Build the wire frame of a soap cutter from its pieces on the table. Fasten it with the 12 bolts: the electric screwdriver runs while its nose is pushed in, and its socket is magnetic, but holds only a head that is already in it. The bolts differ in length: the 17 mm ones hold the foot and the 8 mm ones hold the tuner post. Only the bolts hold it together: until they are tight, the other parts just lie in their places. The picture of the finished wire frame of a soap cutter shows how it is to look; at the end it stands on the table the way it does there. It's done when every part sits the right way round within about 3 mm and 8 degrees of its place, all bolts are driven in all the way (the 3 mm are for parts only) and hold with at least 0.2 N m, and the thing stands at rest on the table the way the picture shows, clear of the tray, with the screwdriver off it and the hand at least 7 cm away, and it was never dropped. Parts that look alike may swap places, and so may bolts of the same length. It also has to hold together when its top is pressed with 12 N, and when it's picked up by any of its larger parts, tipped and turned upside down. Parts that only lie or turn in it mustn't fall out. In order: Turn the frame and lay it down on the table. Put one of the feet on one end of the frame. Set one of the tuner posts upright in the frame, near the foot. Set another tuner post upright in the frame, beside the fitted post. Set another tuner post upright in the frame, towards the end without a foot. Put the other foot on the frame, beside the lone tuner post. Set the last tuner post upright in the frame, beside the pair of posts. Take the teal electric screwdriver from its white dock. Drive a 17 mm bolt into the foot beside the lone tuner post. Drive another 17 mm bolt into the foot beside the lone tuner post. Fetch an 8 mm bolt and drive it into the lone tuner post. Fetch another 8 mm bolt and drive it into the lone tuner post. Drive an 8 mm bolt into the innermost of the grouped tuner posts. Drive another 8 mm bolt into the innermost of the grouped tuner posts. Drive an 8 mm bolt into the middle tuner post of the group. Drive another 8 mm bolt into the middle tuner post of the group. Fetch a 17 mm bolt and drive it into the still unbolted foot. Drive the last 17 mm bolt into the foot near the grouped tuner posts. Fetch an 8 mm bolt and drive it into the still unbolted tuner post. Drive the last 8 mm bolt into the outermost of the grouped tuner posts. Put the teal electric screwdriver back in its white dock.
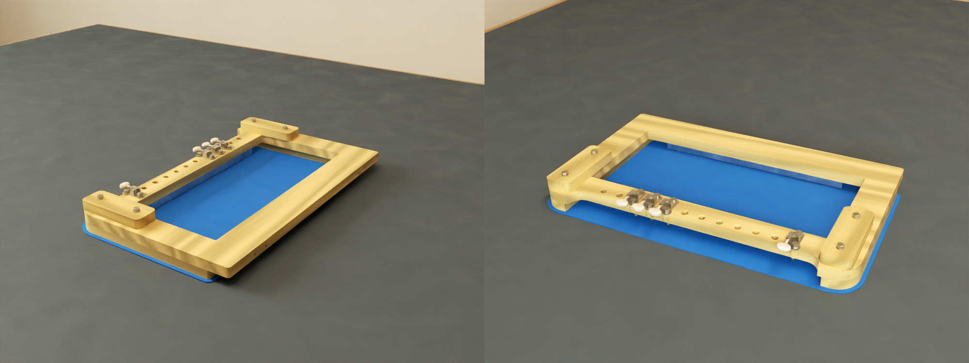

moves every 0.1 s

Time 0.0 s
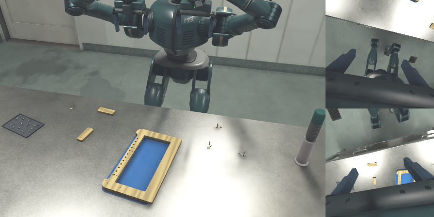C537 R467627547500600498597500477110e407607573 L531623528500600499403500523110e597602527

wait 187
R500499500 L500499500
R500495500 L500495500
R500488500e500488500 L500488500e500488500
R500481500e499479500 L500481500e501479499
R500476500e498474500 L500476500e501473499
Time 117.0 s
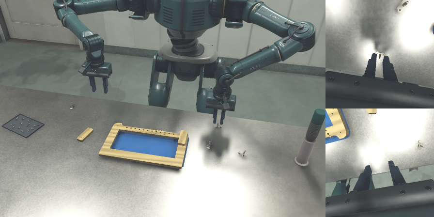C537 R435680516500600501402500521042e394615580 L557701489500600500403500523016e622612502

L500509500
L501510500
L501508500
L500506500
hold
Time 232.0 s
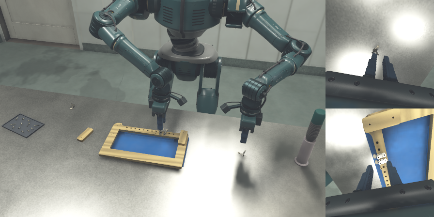C537 R500695479498600500477499403033e444609521 L573691453499600501527499596016e625632508

L503507498500468500500
L503506499500468500500
L503507499500469500500
L503507499500469500500e500501501
Re498503501 L504506499500469500500
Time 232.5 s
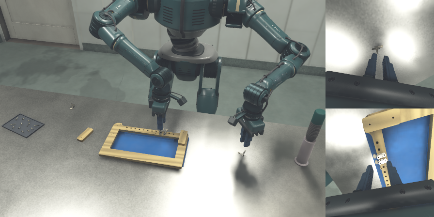C537 R500695479498600500477499403033e444609521 L575695453499600500463499593016e624635509

L504506498500471500500
L503507499500474500500
R500499500 L502506499500478500500
L501507499500484500500
L501510499500491500500
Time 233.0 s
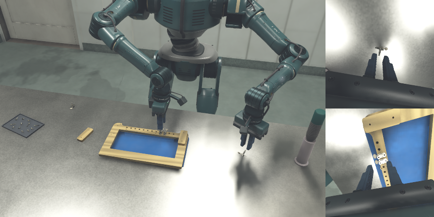C537 R500695479498600500477499403033e444610521 L576698452499600500430499572016e624637510

L501511500
L501507500500499500500
hold
hold
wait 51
L500501500
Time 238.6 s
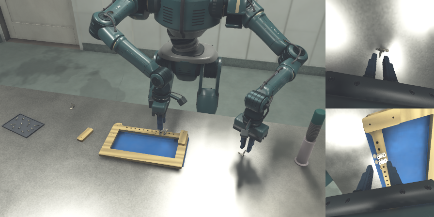C537 R500695479498600500477499403033e444610521 L577702452499600500428499569016e624638510

L500504500
L500507500
L500508500
L500508500
L500507500
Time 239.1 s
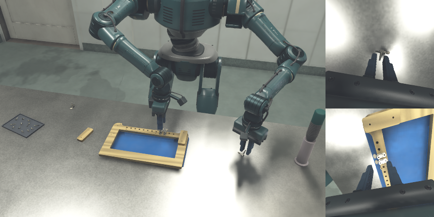C537 R500695479498600500477499403033e444610521 L577705452499600500428499569016e623639510

L500505500
hold
hold
L500500500500500500494
hold
hold
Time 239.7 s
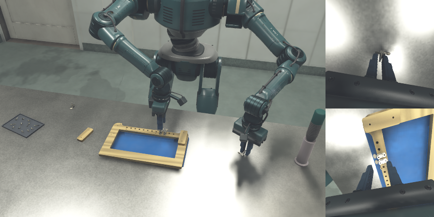C537 R500695479498600500477499403033e444610521 L577706452499600500428499569009e623640510

L499500500500500500497
hold
L500499500500500500497
hold
hold
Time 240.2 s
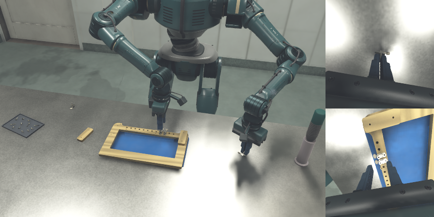C537 R500695479498600500477499403033e444610521 L577706452499600500428499569004e623640510

L500500500500500500504
hold
hold
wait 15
R500499501500500498500 L500495500
R500497503499500496500 L500487500
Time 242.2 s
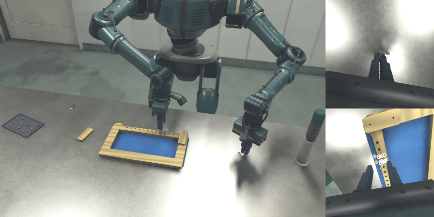C537 R500695480499600500477500403033e443610521 L577706452499600500428499569005e623639510

R499495506498500493500 L498474501500501501500
R499492507497500490500 L496463503500502502500
R498490509497500487500 L488463509502505506500
R498489510497500485500 L478471516504509511500
R498489511497500484500 L470482521505512514500e504497502
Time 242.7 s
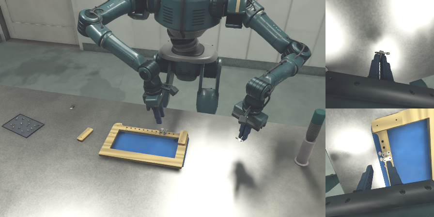C537 R499690484519598495477500403033e430610527 L571689456490599503434491575005e626635510

R499488511496500484500 L465490524505514516500
R498487511496500484500 L462494525504515518500
R498487511497500484500 L462495525503514519500
R498487512497500484500 L462494524502514520500
R498487512496500484500 L463494525501514520500
